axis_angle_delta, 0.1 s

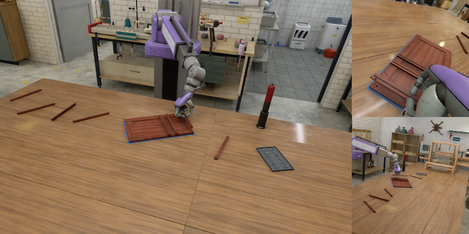R 595 293 37, 12 33 -94, 56 -80 -21, 0, tips 18 37 104, 19 58 103, 7 33 75, -8 29 69, -17 30 61. Base. Camera 1607 496 663, -83 -21 -52, -27 96 5

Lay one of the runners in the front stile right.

position: -0.1 0.2 -0.8; rotation: 0.43 0.78 0.46 0.2; thumb: 0.1 0.3 -0.2; index: 0.1 -0.2 -0.1; middle: 0.0 0.0 0.0; ring: 0.0 0.0 -0.1; little: 0.1 0.0 0.1
base: 0.0 0.0 0.0
